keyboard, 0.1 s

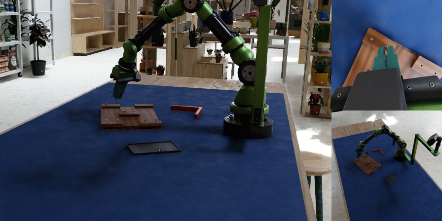R -185 364 1779, -28 92 26, 69 0 73, 6. Camera 434, 1 23 97, 100 -2 0

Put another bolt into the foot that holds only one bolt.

> f6 s1 x6
